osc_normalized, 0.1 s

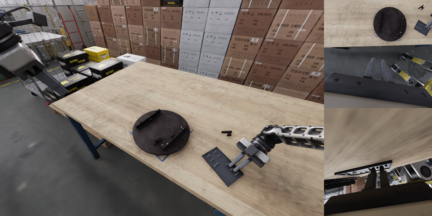R 300 -370 18, -19 78 -60, -97 -24 0, 11. L 476 185 370, 18 -29 -94, -85 -52 0, 16. Base. Head -13 40. Camera 123 -19 552, 75 -17 -64, -22 -97 0

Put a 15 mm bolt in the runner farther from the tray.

[0.000, 0.000, 0.000, 0.000, 0.000, 0.000, 0.80, 0.000, 0.000, 0.000, 0.000, 0.000, 0.000, 0.71, 0.000, 0.000, 0.000, 0.000, 0.000]
